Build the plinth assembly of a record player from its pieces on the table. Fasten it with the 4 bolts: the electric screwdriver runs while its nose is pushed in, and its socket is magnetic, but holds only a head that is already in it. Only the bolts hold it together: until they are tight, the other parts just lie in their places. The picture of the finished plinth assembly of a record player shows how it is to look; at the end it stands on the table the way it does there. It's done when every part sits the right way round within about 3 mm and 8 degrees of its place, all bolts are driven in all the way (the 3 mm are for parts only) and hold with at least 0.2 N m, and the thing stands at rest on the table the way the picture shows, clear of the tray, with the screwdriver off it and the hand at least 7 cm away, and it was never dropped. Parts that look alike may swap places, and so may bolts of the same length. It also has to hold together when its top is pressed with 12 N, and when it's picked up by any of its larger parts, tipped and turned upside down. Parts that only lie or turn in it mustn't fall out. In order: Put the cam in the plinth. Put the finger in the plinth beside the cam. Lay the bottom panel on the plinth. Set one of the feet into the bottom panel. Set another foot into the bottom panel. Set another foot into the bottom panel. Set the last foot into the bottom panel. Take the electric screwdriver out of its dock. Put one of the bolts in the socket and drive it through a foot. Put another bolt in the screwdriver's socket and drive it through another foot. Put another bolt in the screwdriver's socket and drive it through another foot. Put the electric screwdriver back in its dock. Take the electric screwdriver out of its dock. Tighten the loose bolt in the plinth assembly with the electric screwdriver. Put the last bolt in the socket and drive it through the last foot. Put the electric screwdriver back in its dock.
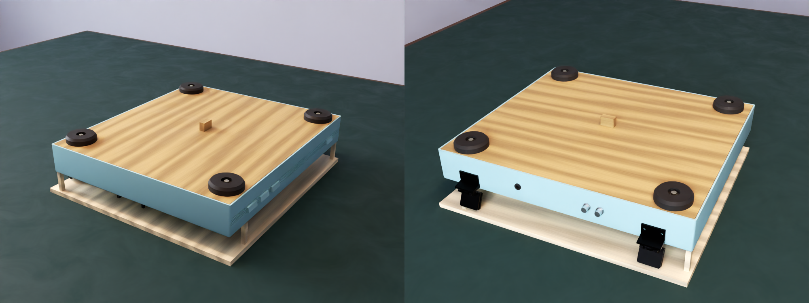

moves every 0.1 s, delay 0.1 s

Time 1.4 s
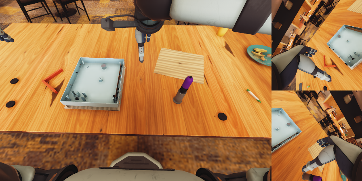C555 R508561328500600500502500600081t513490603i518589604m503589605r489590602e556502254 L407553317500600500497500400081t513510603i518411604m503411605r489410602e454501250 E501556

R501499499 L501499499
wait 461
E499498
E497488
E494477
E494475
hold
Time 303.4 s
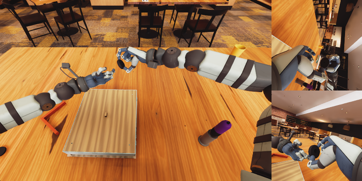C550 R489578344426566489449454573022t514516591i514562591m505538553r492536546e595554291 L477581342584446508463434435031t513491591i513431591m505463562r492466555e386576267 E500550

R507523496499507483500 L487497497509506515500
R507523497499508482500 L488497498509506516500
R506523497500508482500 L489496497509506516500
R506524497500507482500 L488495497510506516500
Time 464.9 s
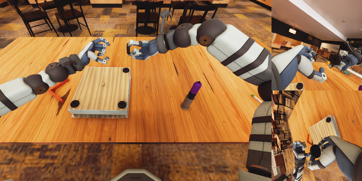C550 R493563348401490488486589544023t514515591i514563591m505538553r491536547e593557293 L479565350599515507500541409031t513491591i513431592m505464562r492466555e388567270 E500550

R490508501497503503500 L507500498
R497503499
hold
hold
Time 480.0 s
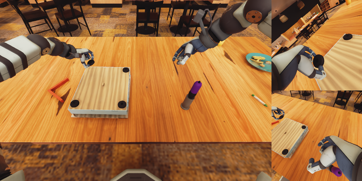C550 R542572340442574466501542591032t512509591i513570592m505537562r491534555e601532273 L441604380524597504477509403023t513485591i514437591m505463553r492464547e409547286 E500550

R522500492512491487500 L482518513498498515500
R522500492511491487500 L487520509498499511500
R521500492511491488500 L492519505499499507500
R521501491511491488500 L496518501
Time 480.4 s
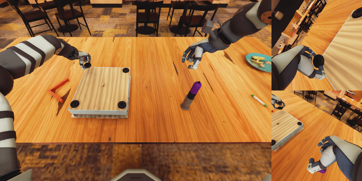C550 R552573337462589474495526596032t512509591i513570592m505537562r491534555e604531267 L433613386503600500479501402023t513485591i514437591m505463553r492464547e419550293 E500550

R521501491512491487500 L499514499
R521500491512491487500 L500508498
R521500491511491487500
R519500492510492488500 L500499499
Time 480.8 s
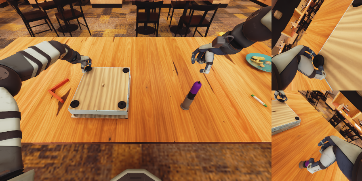C550 R562574334482597486485511598032t512509591i513570592m505537562r491534555e609531260 L432619387500600500479500402023t513485591i514437591m505463553r492464547e420553294 E500550

R517501493509493489500
R512501494507494492500
R508500496505496495500
hold
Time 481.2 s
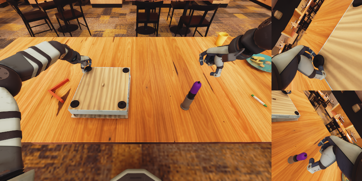C550 R569574332498600498475501597032t512509591i513570592m505537562r491534555e613533255 L432619387500600500479500402023t513485591i514437591m505463553r492464547e419553295 E500550

hold
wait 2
R500500498
hold
hold
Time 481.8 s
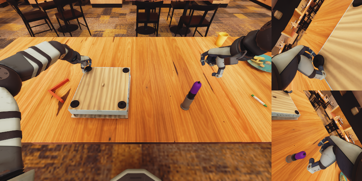C550 R570575332500600500474500597032t512509591i513570592m505537562r491534555e614534254 L432619387500600500479500402023t513485591i514437591m505463553r492464547e420553295 E500550

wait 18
Lt501495498
hold
Li500504499
Lt500496499
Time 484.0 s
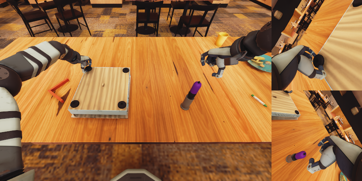C550 R570575332500600500474500597032t512509591i513570592m505537562r491534555e614534254 L432619387500600500479500402022t514485590i514437591m505463553r492464547e419553295 E500550

hold
Lt500495499i501506499
hold
hold
hold
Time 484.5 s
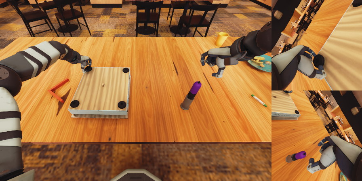C550 R570575332500600500474500597032t512509591i513570592m505537562r491534555e614534254 L432619387500600500479500402022t514485591i514437591m505463553r492464547e419553295 E500550

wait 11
Lt499495499
hold
hold
hold
Lt501495498
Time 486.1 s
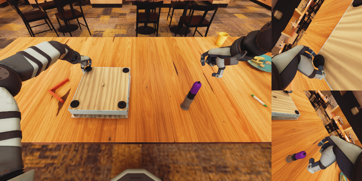C550 R570575332500600500474500597032t512509591i513570592m505537562r491534555e614534254 L432619387500600500479500402022t513485591i514438591m505463553r492464547e419553295 E500550

hold
hold
hold
hold
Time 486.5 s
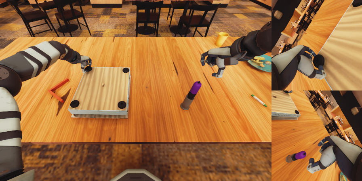C550 R570575332500600500474500597032t512509591i513570592m505537562r491534555e614534254 L432619387500600500479500402022t514485591i514437592m505463553r492464547e419553295 E500550

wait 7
L500501499499500500500t500495499
L500503500496500501500
L500504501495500501500
L501504501496500501500
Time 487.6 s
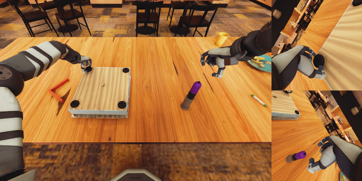C550 R570575332500600500474500597032t512509591i513570592m505537562r491534555e614534254 L432620387500600498479498402022t514485591i514437592m505463553r492464547e421553296 E500550

L500504499
L500502498
hold
Lt500495499i501506498
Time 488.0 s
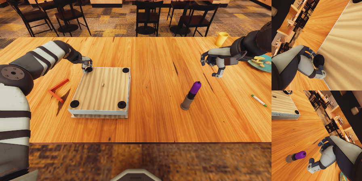C550 R570575332500600500474500597032t512509591i513570592m505537562r491534555e614534254 L432621387499600494479494402021t514484591i514438592m505463553r492464547e424555297 E500550

hold
hold
Lt500498500i500502500
Lt500501500i500499500
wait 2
Lt500502500i500498500
Lt500503500i500497500
Lt499506500i499492500m500500501r500501501
Lt498504500i498491500m500501505r500501504
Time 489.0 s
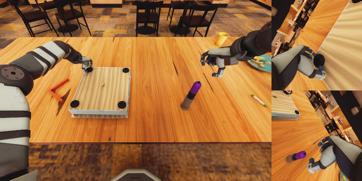C550 R570575332500600500474500597032t512509591i513570592m505537562r491534555e614534254 L432621387499600494479494402024t514486591i514437591m505463553r492464547e424555297 E500550

Lt499503500i498491500m500501506r500501505
Lt500501500m500501506r500500505
L499495499i499496501m500500505r500501505
L499488499
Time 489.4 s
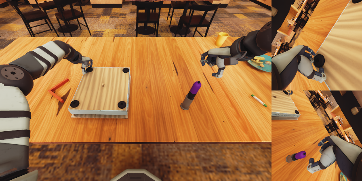C550 R570575332500600500474500597032t512509591i513570592m505537562r491534555e614534254 L432621388499600494479494402032t512491591i513429591m505464559r492465551e424555297 E500550

L500480494i500501501
L501476485i500504500r500500501
L501473475501500500500
L502471466501501499500e473476474
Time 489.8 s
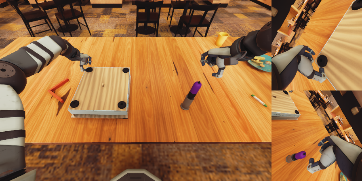C550 R570575332500600500474500597032t512509591i513570592m505537562r491534555e614534253 L432614385499600494479494402032t513491591i512428592m505464562r492466555e422550294 E500550

L502470461501501499500i500501500
L502469459501501500500
L503469458501501500500
L503470458501502500500
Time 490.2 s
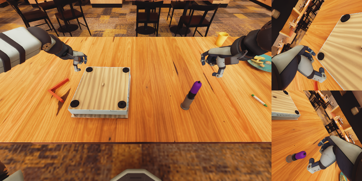C550 R570574332500600500474500597032t512509591i513570592m505537562r491534555e614534254 L433602370500600497478497402031t513491591i513430592m505464562r492466555e410538282 E500550

R500499499 L502470459
L501470459500501499500
L501471460501501499500e482494470
L502472460
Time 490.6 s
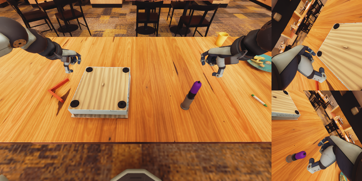C550 R570574332500600500474500597032t512509591i513570592m505537562r491534555e614534254 L434589353500600498476498403031t513491591i513430592m505464562r492466555e402532267 E500550

L503473462501501500500
L503474464
L503479471500501500500e491503485
L502485480e492508495
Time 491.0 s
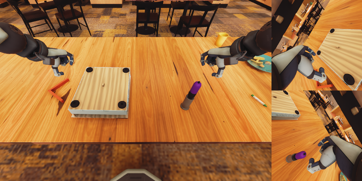C550 R570574332500600500474500597032t512509591i513570592m505537562r491534555e614534254 L435578337500600501475501403031t513491591i513430592m505464562r492466555e396531254 E500550

L501493490
L501497496
hold
hold
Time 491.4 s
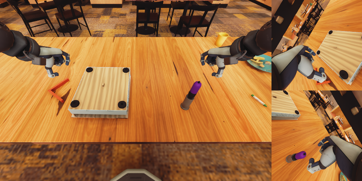C550 R570574332500600500474500597032t512509591i513570592m505537562r491534555e614534254 L436574332500600500475500403031t513491591i513430592m505464562r492466555e394532252 E500550

hold
hold
hold
hold
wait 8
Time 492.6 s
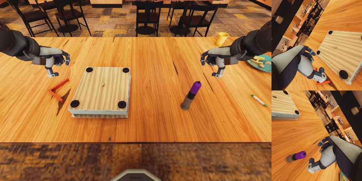C550 R570574332500600500474500597032t512509591i513570592m505537562r491534555e614534254 L436574332500600500475500403031t513491591i513430592m505464562r492466555e394532253 E500550

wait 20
Rt501498504i500504506m500500507r500499503
Rt503492511i502511512m499507525r500497516
Rt501486512i502516512m498530539r499515539
Rt500484508i504514507m498551535r498544544
Ri504505502m499547519r498557530
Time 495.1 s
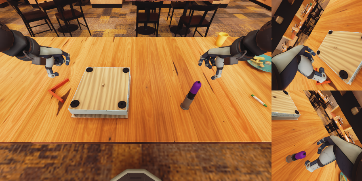C550 R570574332500600500474500597057t514499603i514585604m504550595r491536583e614534254 L436574332500600500475500403031t513491591i513430592m505464562r492466555e393532253 E500550

Rt499495500i503502500m500525504
Rt499497499m500510499r500518499
Rr500507498
Rm500503500
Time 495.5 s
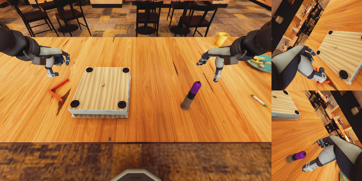C550 R570574332500600500474500597081t513490603i517588605m503587605r489587603e614534254 L436574332500600500475500403031t513491591i513430592m505464562r492466555e393532253 E500550

hold
Rr500501500
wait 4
R500501499500499499500t500509502i500497501m500497500r500496500
R499504500500497498500t500511502i500493501m500493500r500493500
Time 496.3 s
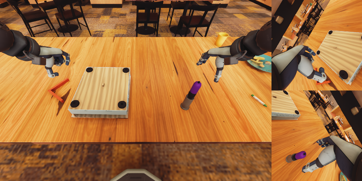C550 R570574332500600500474500597081t513489603i517588605m503590605r489590602e614534254 L436574332500600500475500403031t513491591i513430592m505464562r492466555e393532253 E500550

R499508501500493497500i500490501m500490500r500490500
R499511501500490495500t500506500i500491500m500489500r500489500
R499514502500488494500t500504500m500495500r500495500
R499516502500486493500t500504500i500501499m500495500r500495500
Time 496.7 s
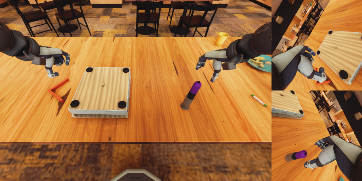C550 R570578333506600500464502593064t513500605i517576606m503578605r489578602e614534255 L436574332500600500475500403031t513491591i513430592m505464562r492466555e393532253 E500550

R498516502500486493500i500499499r500498500
R498515502500487493500t500504500i501500500m500499500
R497512501500490495500t500509500i500496500m500498500
R498508500500493496500t500510500i500496500m500497500
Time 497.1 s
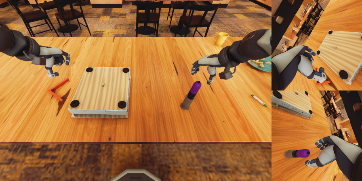C550 R570585335516599502447507584059t513504605i518576605m503576605r489576602e613535258 L436574332500600500475500403031t513491591i513430592m505464562r492466555e393532252 E500550

R499505499500496498500t500498500i500499500m500499500
R499501499500498499500
hold
R500499499
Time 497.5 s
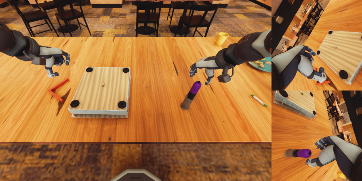C550 R569587335518598502442509581056t513506605i518574606m503574605r489575602e613535259 L436574332500600500475500403031t513491591i513430592m505464562r492466555e393532252 E500550

hold
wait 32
R500504498
R500511498
R500518498
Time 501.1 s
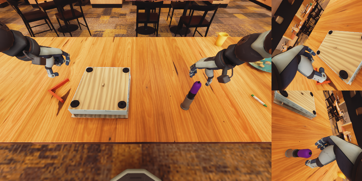C550 R569588334518598502442509581058t513504605i518574606m503574605r489575602e613536259 L436574332500600500475500403031t513491591i513430592m505464562r492466555e394532252 E500550

R500524499
R500528499e506514507
R501529499
R500528499
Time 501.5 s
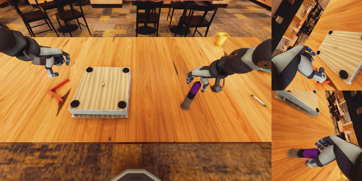C550 R569599334518598502442509581058t513504605i518574606m503574605r489575602e615540260 L436574332500600500475500403031t513491591i513430592m505464562r492466555e394533252 E500550

R499525499
R499520499
R500514499
R500510499
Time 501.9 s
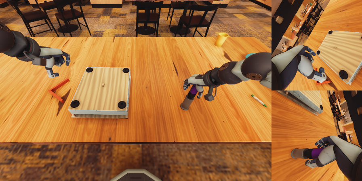C550 R569609334518598502442509581058t513504605i518574606m503574605r489575602e617544262 L436575332500600500475500403031t513491591i513430592m505464562r492466555e393533252 E500550

R500509499
R500507499
hold
Rt500501500i500499500m500498500r500498500
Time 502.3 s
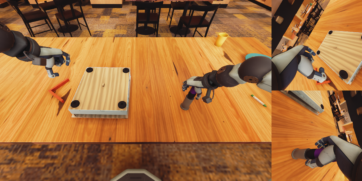C550 R569611335518598503442508581058t513504605i518574606m503574605r489575602e617546263 L436574332500600500475500403031t513491591i513430592m505464562r492466555e394533253 E500550

Rt500504500i500496500m500495500r500495500
Rr500495500
Rt500504500i500496500m500495500r500495500
Rt500504500i500496500m500495500r500495500
Rt500504500i500495500m500495500r500495500
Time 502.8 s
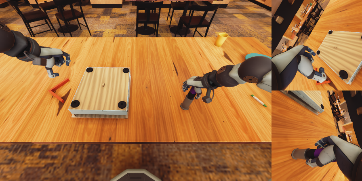C550 R569611335518598503442508581050t513508605i518570606m503570605r489570602e617546263 L436575332500600500475500403031t513491591i513430592m505464562r492466555e394533253 E500550

Rt500504500i500495500m500495500r500495500
Rt500504500i500495500m500495500r500495500
Rt500504500i500495500m500495500r500495500
Rt500504500i500494500m500495500r500495500
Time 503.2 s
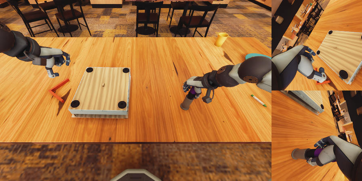C550 R569611335518598503442508581040t513512605i518565606m503564605r489564602e617546263 L436575332500600500475500403031t513491591i513430592m505464562r492466555e394533253 E500550

Rt500499500i500494500m500495500r500495500
Rt500499500i500494500m500495500r500495500
Ri500494500m500495500r500495500
Ri500494500m500495500r500495500
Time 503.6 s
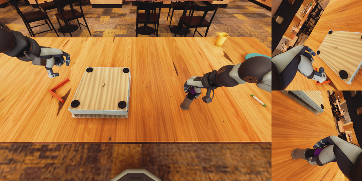C550 R569611335518598503442508581032t513513605i518558606m503558605r489558602e617546263 L436575332500600500475500403031t513491591i513430592m505464562r492466555e394533253 E500550

Ri500494500m500495500r500495500
Rt500502500i500497500m500499500r500495500
Rt500510499i500495498m500498499r500494500
Rt501518497i500492497m500496498
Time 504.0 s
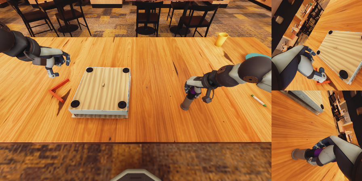C550 R569611335518598503442508581029t513512605i518553606m503554606r489552602e617546263 L436575332500600500475500403031t513491591i513430592m505464562r492466555e394533253 E500550

Rt501522495i499489496m500494497
Ri499489496
Rt501522495i499487496m501491497r500498500
Rt501521495
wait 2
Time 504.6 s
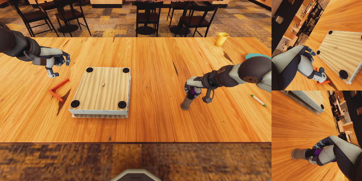C550 R569611335518598503442508581025t513515605i518552606m503554606r489547602e617546263 L436575332500600500475500403031t513491591i513430592m505464562r492466555e394533253 E500550

Rm500492497
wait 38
R502503498
R502498498
R501490499
R501478499
R500466499
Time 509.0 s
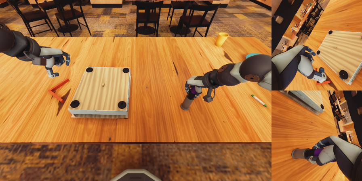C550 R569609334518598502442509581025t514516605i518553606m503554606r489546602e617545262 L436575332500600500475500403031t513491591i513430592m505464562r492466555e393532252 E500550

R500461498
R501461498i499487495
R501461499e493487497
R501460500500501500500
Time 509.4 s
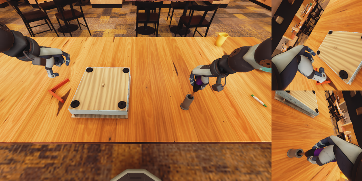C550 R569594334518598503442508581025t514516605i518552606m503554606r489546602e615539260 L436574332500600500475500403031t513491591i513430592m505464562r492466555e393532252 E500550

R503462505500506500500
R507465509500512500500t500521494
R509471511500515500500
R509476511500514500500
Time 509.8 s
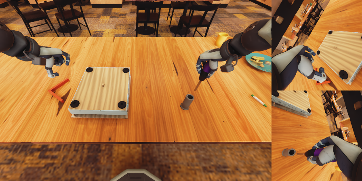C550 R571579337518598500452508587025t514516605i518552606m503554606r489546602e611532259 L436574332500600500475500403031t513491591i513430592m505464562r492466555e393532252 E500550

R507482508501511500500t499521495
R505488505501508500500
hold
hold
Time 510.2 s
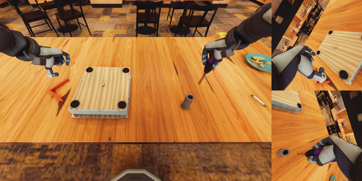C550 R574573341517598498466508594025t513516605i518552606m503554606r489546602e606528260 L436574332500600500475500403031t513491591i513430592m505464562r492466555e393532252 E500550

R500499499
hold
hold
hold
hold
hold
hold
Rm501491496
hold
hold
Ri499488496
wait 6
Rt501522495
hold
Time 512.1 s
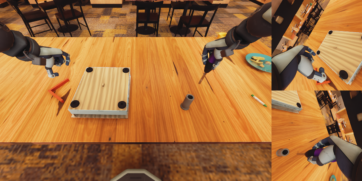C550 R574573341518598498466508594025t513515605i518552606m503554606r489546602e606528261 L436574332500600500475500403031t513491591i513430592m505464562r492466555e393532252 E500550

hold
hold
hold
hold
hold
hold
hold
hold
hold
hold
hold
hold
hold
hold
hold
hold
hold
hold
hold
hold
hold
hold
hold
hold
hold
hold
hold
Rt500522494
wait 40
B500502500
B501507500
